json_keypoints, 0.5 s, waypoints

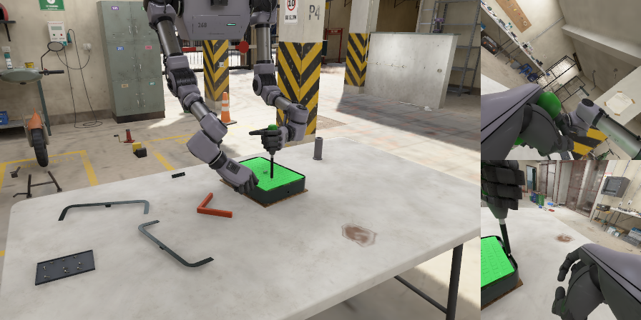R 530 -82 124, -29 31 -91, 74 68 0, 1, tips 16 35 109, 22 58 109, 5 44 74, -11 40 66, -27 37 60. L 453 -7 282, -16 -99 4, -99 16 -6, 3, tips 14 -22 127, 20 -36 117, 5 -44 78, -11 -39 75, -27 -36 73. Base. Camera 1496 -511 641, -86 37 -37, 40 92 -1
{"right": {"points": [564.1, -119.2, 232.4, 522.0, -89.3, 123.5, 537.6, -75.0, 123.5], "thumb": [15.7, 34.8, 108.6], "index": [21.9, 58.3, 109.3], "middle": [5.0, 43.7, 74.0], "ring": [-11.3, 40.5, 65.7], "little": [-27.0, 37.5, 59.6]}, "left": {"points": [472.3, 111.1, 276.5, 441.6, -5.4, 281.0, 464.5, -9.0, 282.4], "thumb": [14.0, -21.9, 126.6], "index": [19.5, -35.7, 116.8], "middle": [5.0, -44.5, 77.8], "ring": [-11.0, -39.2, 75.4], "little": [-26.5, -36.3, 72.8]}, "base": [0.0, 0.0, 0.000]}

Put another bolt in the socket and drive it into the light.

{"right": {"points": [564.0, -120.6, 232.4, 522.2, -89.6, 123.8, 538.4, -75.0, 123.9], "thumb": [15.8, 34.9, 108.3], "index": [22.2, 58.3, 109.2], "middle": [5.0, 43.8, 73.5], "ring": [-11.4, 40.5, 65.8], "little": [-27.0, 37.5, 59.7]}, "left": {"points": [465.8, 111.2, 252.1, 435.8, -5.3, 256.2, 455.4, -8.6, 257.6], "thumb": [13.7, -25.7, 126.5], "index": [19.6, -34.7, 116.1], "middle": [5.0, -43.9, 74.5], "ring": [-11.0, -40.2, 66.4], "little": [-27.6, -37.6, 59.3]}, "base": [-0.1, 0.0, 0.000]}
